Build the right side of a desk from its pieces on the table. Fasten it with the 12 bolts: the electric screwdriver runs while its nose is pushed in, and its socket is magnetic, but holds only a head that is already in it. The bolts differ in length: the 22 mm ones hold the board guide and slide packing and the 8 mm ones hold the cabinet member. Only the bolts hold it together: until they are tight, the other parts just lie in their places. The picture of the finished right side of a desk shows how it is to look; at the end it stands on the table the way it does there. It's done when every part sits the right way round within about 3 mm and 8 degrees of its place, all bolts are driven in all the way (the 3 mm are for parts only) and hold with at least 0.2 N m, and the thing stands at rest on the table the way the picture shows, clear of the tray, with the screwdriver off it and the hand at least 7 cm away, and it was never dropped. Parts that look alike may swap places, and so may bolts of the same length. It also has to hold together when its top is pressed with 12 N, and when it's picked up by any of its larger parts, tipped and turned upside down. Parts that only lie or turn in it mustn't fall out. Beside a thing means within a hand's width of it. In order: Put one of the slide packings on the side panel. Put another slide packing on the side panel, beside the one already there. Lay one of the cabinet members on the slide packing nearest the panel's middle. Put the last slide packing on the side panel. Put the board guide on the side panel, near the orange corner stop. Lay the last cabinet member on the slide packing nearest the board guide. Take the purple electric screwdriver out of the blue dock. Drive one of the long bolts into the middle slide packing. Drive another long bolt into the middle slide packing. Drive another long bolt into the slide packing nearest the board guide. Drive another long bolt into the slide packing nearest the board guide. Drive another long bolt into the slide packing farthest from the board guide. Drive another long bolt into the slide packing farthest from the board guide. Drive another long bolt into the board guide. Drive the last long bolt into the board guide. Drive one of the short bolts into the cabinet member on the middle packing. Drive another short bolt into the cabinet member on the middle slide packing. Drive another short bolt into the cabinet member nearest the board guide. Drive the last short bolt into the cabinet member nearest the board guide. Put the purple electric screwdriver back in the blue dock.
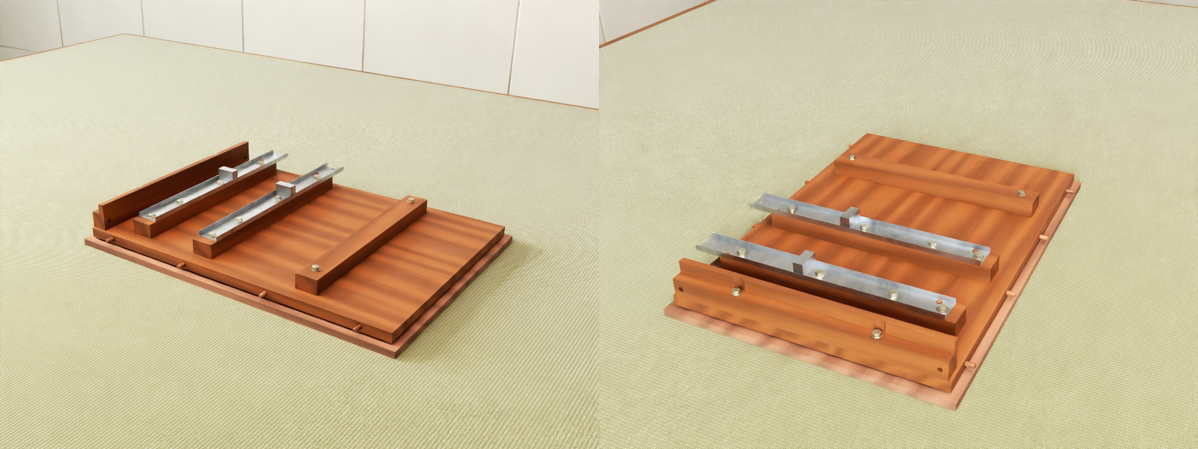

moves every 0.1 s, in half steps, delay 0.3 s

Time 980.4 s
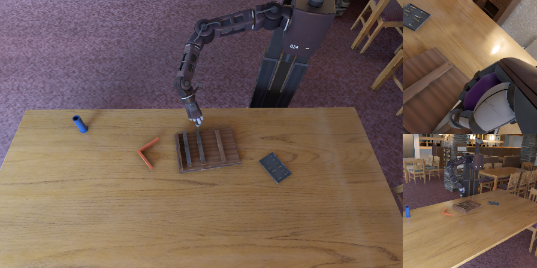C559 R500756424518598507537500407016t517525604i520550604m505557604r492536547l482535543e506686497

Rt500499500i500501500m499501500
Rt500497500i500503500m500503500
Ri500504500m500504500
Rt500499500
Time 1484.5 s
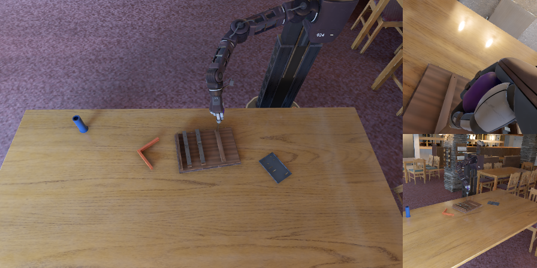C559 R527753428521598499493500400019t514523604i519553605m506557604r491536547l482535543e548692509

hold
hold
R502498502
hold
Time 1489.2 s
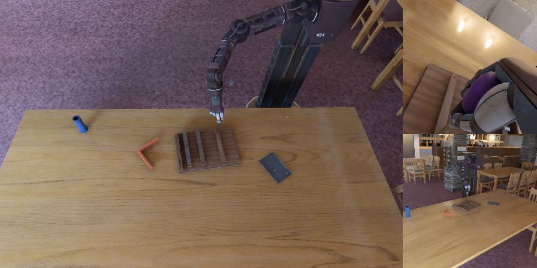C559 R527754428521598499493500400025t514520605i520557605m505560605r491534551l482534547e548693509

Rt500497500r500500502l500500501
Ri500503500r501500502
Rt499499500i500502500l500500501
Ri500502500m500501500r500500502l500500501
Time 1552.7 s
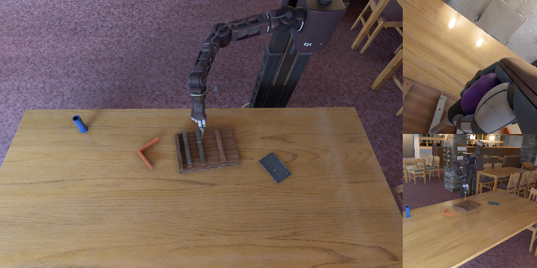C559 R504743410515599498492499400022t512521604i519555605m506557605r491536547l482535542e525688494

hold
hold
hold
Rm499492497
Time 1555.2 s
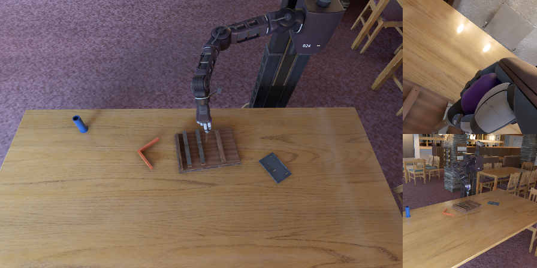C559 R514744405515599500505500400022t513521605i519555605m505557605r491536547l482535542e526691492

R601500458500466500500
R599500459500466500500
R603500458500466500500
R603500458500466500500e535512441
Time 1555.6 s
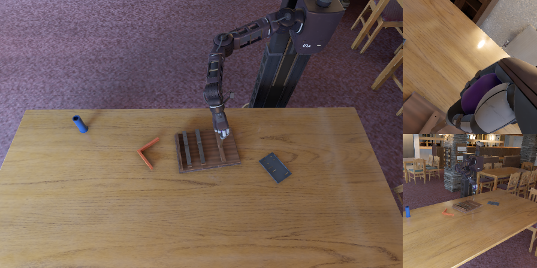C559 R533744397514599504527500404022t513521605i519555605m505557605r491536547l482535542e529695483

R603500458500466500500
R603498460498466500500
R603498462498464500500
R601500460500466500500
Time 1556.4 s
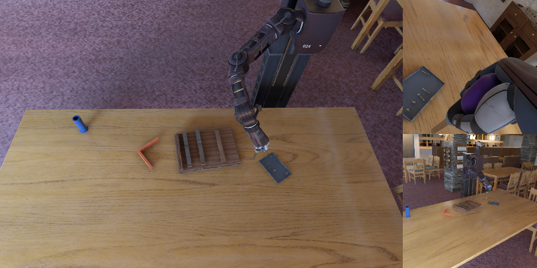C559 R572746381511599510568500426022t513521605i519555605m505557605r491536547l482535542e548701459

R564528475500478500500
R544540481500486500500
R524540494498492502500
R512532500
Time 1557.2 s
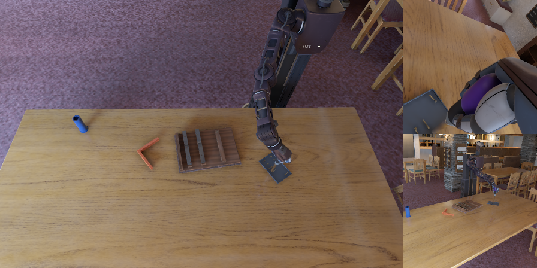C559 R592756373508599512583501444022t512521605i519555605m504557605r491536547l482535542e573703444

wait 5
Rt502515496
hold
hold
hold
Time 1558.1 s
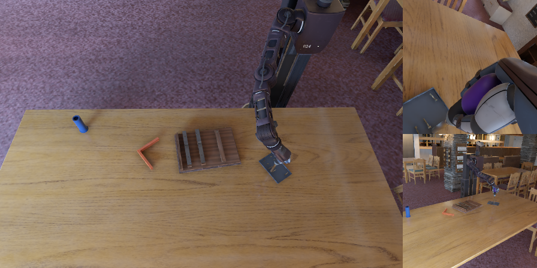C559 R591756373507599512583501444022t513521604i519555605m504557605r491536547l482535542e572703444

hold
Rt501516495
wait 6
Rt500515496
hold
hold
hold
hold
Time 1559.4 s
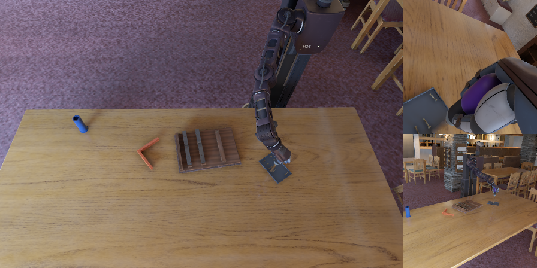C559 R591756373507599512583501444022t513521604i519555604m504557605r491536547l482535542e572703444

hold
hold
hold
hold
hold
hold
hold
hold
hold
hold
Ri499494498
Rt501516495
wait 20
Rm501491496
hold
hold
hold
hold
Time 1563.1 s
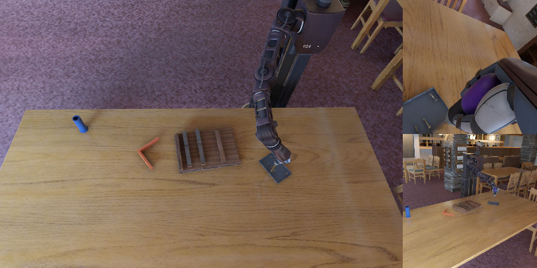C559 R591756373507599512583501444022t512521604i519555604m506557605r491536547l482535542e572703444

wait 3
Rt502516496
hold
hold
Rm499491497
hold
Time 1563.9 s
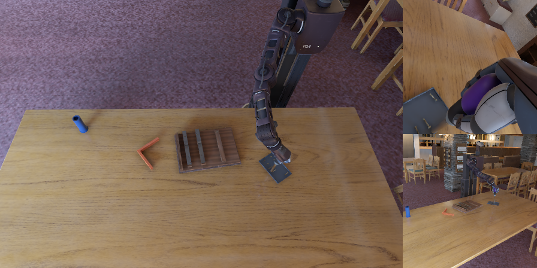C559 R591756373507599512583501444022t513521604i519555604m506557605r491536547l482535542e572703444

hold
hold
hold
hold
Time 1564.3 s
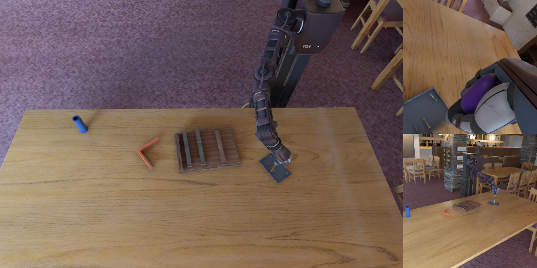C559 R591756373507599512583501444022t513522604i519555605m505557605r491536547l482535542e572703444

hold
Rt501516495
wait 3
Ri500494499
hold
R504496502
R506498504
R508500504
R508502506
R510502508
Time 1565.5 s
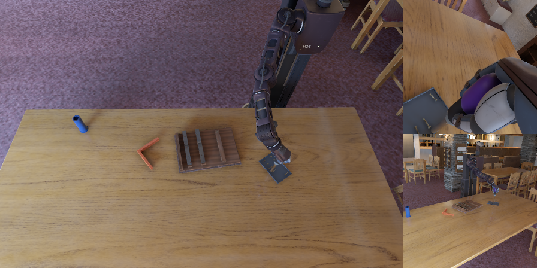C559 R592756373507599512583501444022t513522604i520555605m505557605r491536547l482535542e572703444

R510502508
R510502508
R510502506
R508504506
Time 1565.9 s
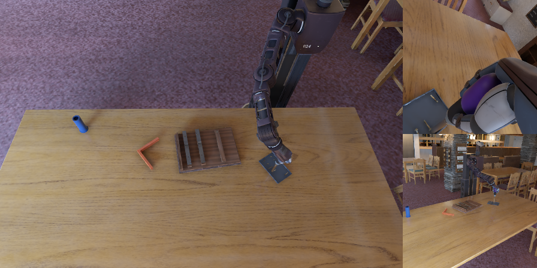C559 R593758373507599512583501444022t513522604i520555605m505557605r491536547l482535542e571704445

R506504504
R504504504
R502502502
hold
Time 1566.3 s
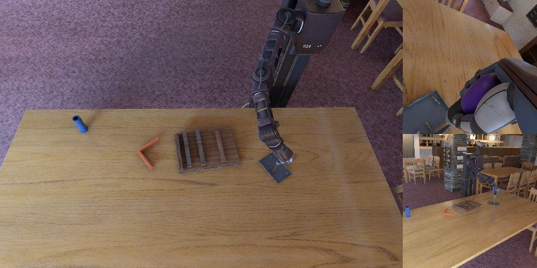C559 R594759374507599512583501444022t513522604i520555605m505557605r491536547l482535542e570706446

R502500502
Rt500515496
R502500504
R500500502
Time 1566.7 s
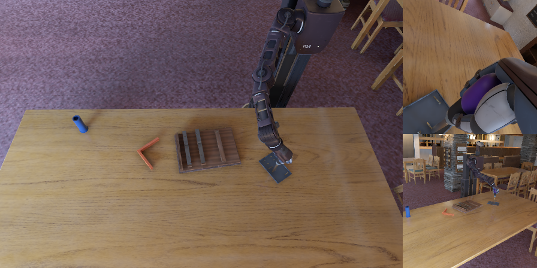C559 R594760374507599512583501444022t513522604i520555605m505557605r491536547l482535542e571706446

R500500502
R502500502
Rt501516495
R502496502
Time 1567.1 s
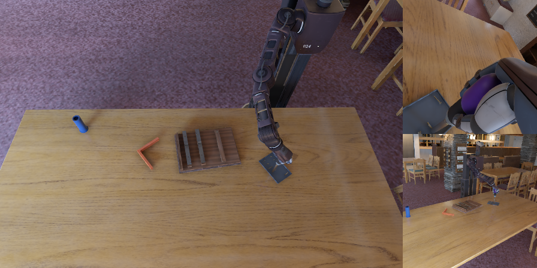C559 R594761374507599512583501444022t513521604i520555605m505557605r491536547l482535542e572706445

R502496504
hold
hold
hold
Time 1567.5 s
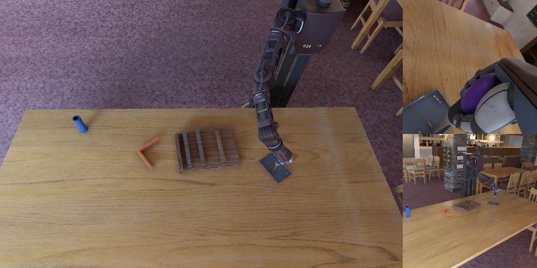C559 R594761374507599512583501444022t513522604i520555605m505557605r491536547l482535542e572706445

hold
hold
hold
Ri498494498
hold
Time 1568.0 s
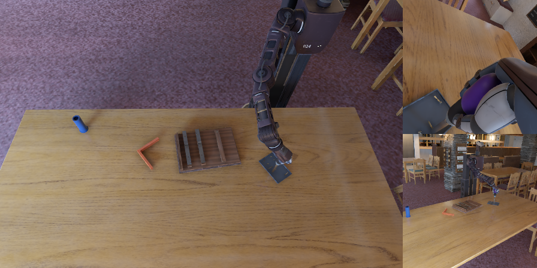C559 R594761374507599512583501444022t513522604i520555605m505557605r491536547l482535542e571706446

Rt502516496
R502496502
hold
hold
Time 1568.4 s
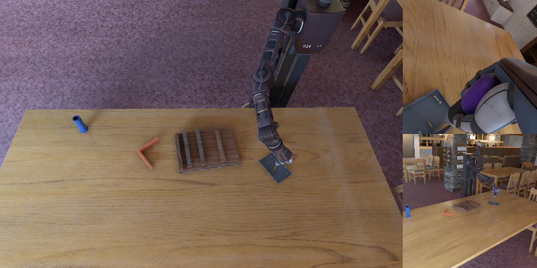C559 R594761374507599512583501444022t513522604i519555605m505557605r491536547l482535542e571706446

Rt501516495
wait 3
R502496502500502500500
R506498504500516500500
R512498504500530500500
R518498506500540500500
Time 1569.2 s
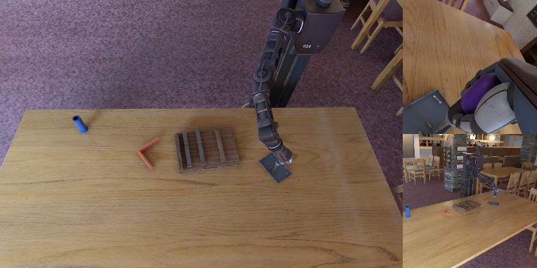C559 R594761374508599512583501444022t513522604i519555605m505557605r491536547l482535542e572706446

R522496506500540500500t500515495
R522496506500540500500
R522496506500540500500i500494498
R520496508498542500500
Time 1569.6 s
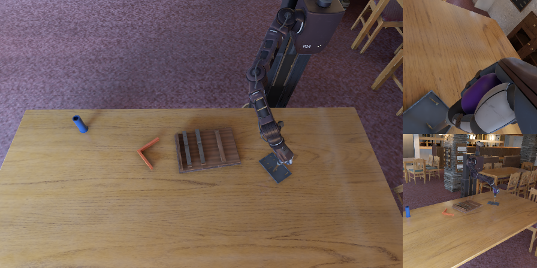C559 R597761374510599510568501426022t513522604i519555605m505557605r491536547l482535542e563709451

R518496508498542498500
R520498506500540498500
R520498506500540498500
R522498504500540500500t501516496e500496498
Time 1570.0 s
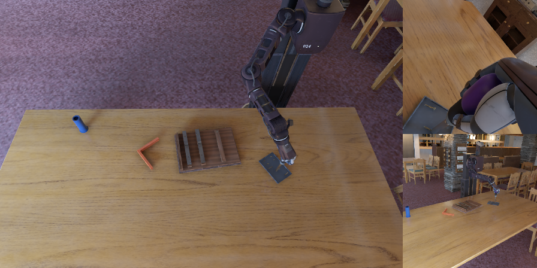C559 R601760375513599506542500409022t513521604i520554605m505557605r491536547l482535542e558709454

R520496506500542500500
R520496506500540500500
R522496504500542500500
R520496504500540500500
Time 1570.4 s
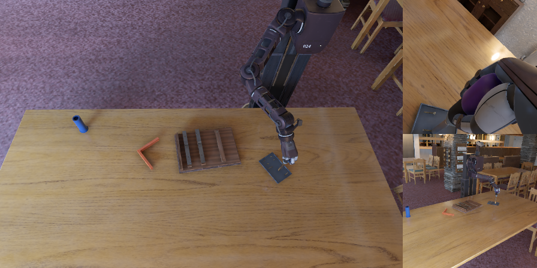C559 R605761375514599503516500401022t513521604i520554605m505557605r491536547l482535542e558709454

R520496504500540500500
R520496506500532500500
R520496504500524500500
R524496506500514500500
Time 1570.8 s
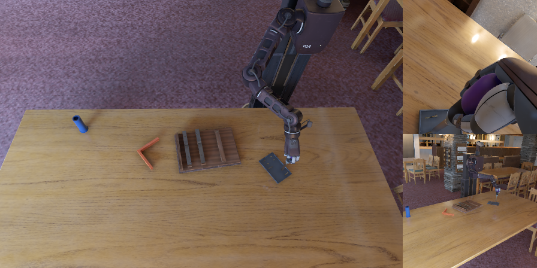C559 R608761375515599499489501401022t513522604i520554605m505557605r491536547l482535542e561711453

R526496506
R526496506t503515495m500490496
R524498504
R520498496
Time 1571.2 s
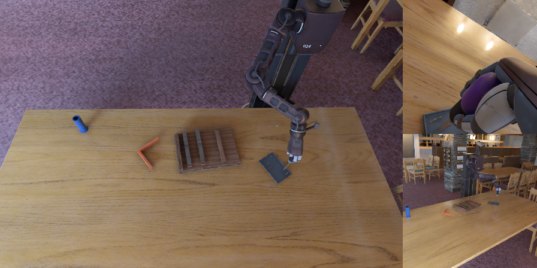C559 R612760376514599498481500402022t512522604i520554605m505558605r491536547l482535542e565713452

R518496488
Rt501516496
hold
hold
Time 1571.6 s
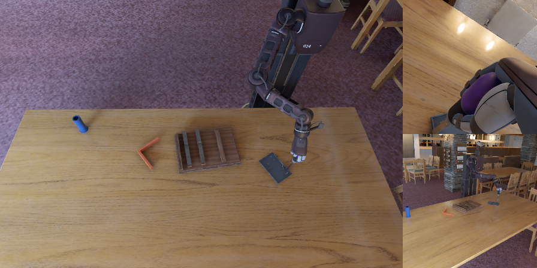C559 R616761375515599498481501402022t513521604i520554605m505557604r491536547l482535542e568713450

hold
R502498502
hold
hold
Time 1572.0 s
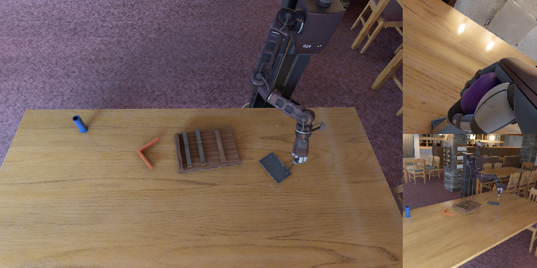C559 R616760374515599498481501402022t513522604i520554605m505557604r491536547l482535542e569713450

hold
Rm500491497
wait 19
R500496502
R500494502
R500492502
R502488502
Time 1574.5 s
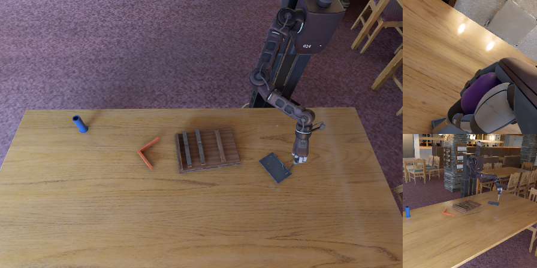C559 R616760374515599498481501402022t513522604i520555605m505558605r491536547l482535542e569713450

R502486502
R498486500
R494486496
R488490496498500498500
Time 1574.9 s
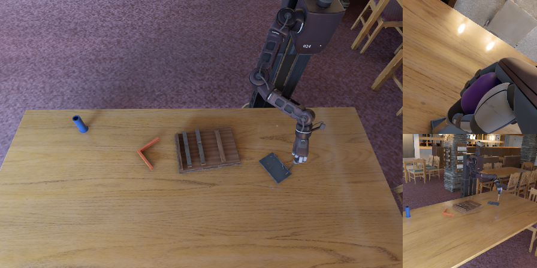C559 R616759374515599498481501402022t513522604i520555605m505558605r491536547l482535542e568713450

R486492496
R486496496500500498500
R490496496500500498500
hold
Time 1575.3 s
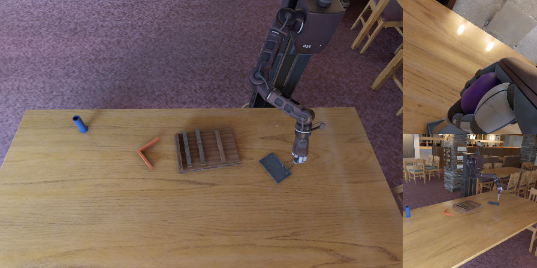C559 R614758373516599497481500402022t513522604i520555605m505558605r491536547l482535542e567712450

hold
hold
hold
hold
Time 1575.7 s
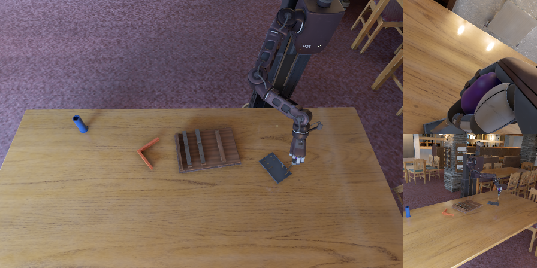C559 R612758372517599497481500402022t513522604i520555605m505558605r491536547l482535542e567712450

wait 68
Rt501516495
hold
hold
hold
hold
hold
hold
hold
hold
hold
hold
hold
hold
hold
hold
hold
hold
hold
hold
hold
hold
hold
hold
hold
hold
hold
hold
hold
hold
Ri499495499
hold
hold
hold
hold
hold
hold
hold
hold
hold
hold
hold
hold
hold
hold
hold
hold
hold
hold
hold
hold
hold
hold
hold
hold
hold
hold
hold
hold
hold
hold
hold
hold
hold
Ri499494498
hold
hold
hold
hold
hold
hold
hold
hold
hold
hold
hold
hold
hold
hold
hold
hold
hold
hold
hold
hold
hold
hold
hold
hold
Rt500515495
hold
hold
Ri499495499
Rt501516496
hold
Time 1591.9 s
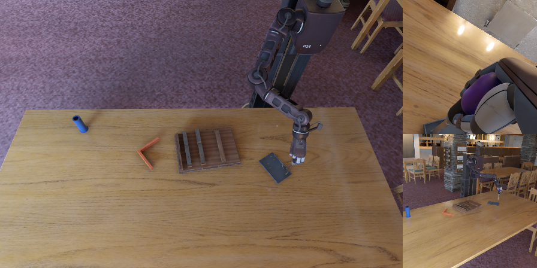C559 R612758372517599497481500402022t512522604i520554605m505558605r491536547l482535542e567712450

hold
hold
Rt502516495
hold
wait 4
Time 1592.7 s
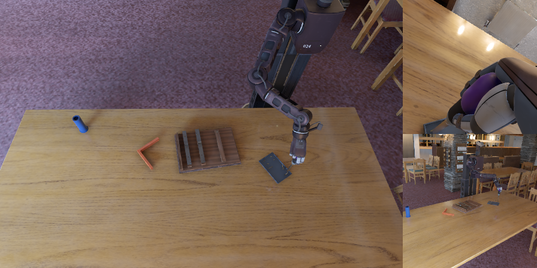C559 R612758372517599497481500402022t513522604i520555605m505558605r491536547l482535542e567712450

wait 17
R502492502e496488498
R502478502e496476498
R500460502e498460500
R502446502e500448502
R502438504e500440502
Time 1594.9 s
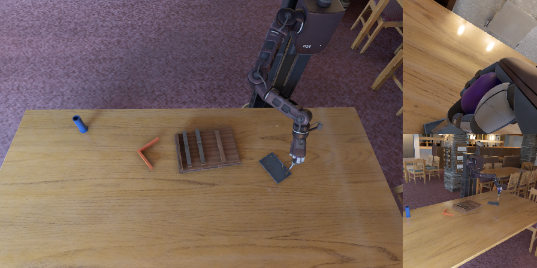C559 R612757372516599497481500402022t513522604i520555605m505558605r491536547l482535542e566710450

R502438504e500438502
R500442502e502444502
R502456502e502456504
R502474502t501515496
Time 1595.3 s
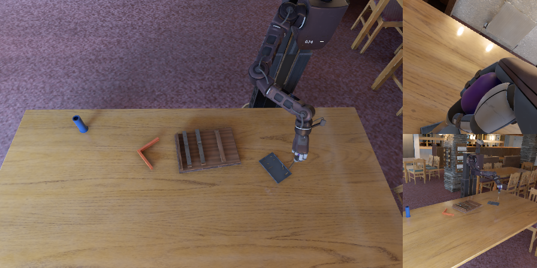C559 R612747372517599497481500402022t513522604i520555605m505558605r491536547l482535542e566699450

hold
hold
hold
hold
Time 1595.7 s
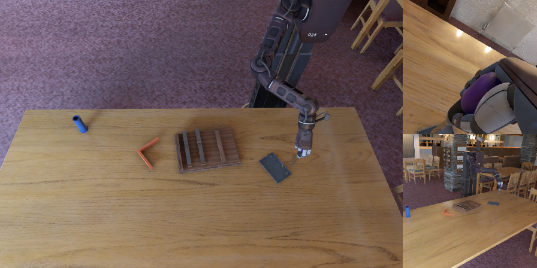C559 R612740372516599497481500402022t513522604i520555605m505558605r491536547l482535542e566694450

hold
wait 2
R502496504
R498498510
R494500520
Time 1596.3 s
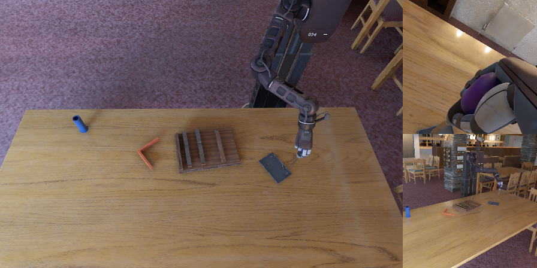C559 R612740372517599497481500402022t513522604i520555605m505558605r491536547l482535542e566694450

R487502538
R481502554
R473506570
R467506581
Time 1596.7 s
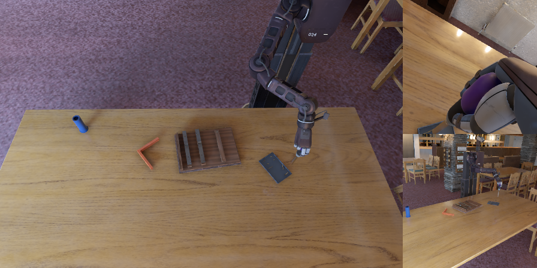C559 R610741377516599497481500402022t513522604i520555605m505558605r491536547l482535542e563694452

R463508587e435496557
R463506591
R463508593
R465510593
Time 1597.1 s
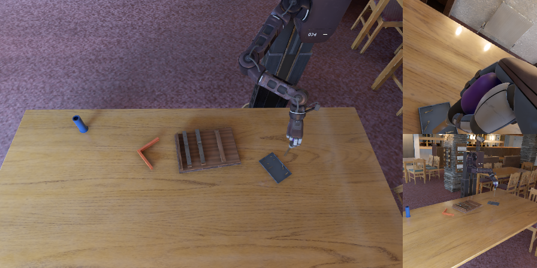C559 R604742390517599496481500402022t513522604i520555605m505558605r491536547l482535542e551695461

R465512589
R467514583
R473518568
R477520550502500498500
